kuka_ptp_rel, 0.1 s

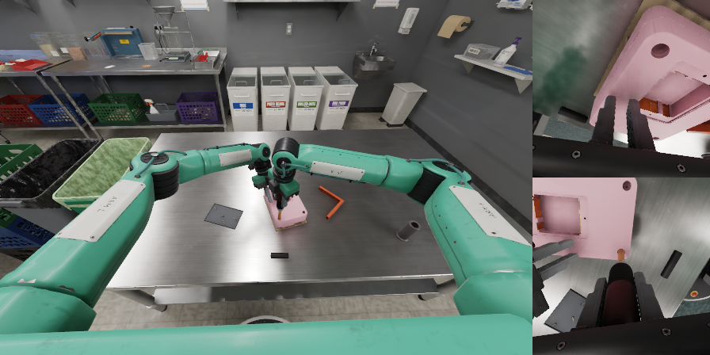R joints 74 29 -83 106 -103 93 136, 529 -69 188, 0 1 -100, -87 -50 0, 30. L joints 78 4 -104 52 120 -78 -109, 618 -45 85, -43 -25 -87, 50 -87 0, 14. Torso joints 676. Base. Camera 137 -3 709, 70 -2 -72, -3 -100 0

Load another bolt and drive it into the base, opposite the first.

R: GRIP(9.6)
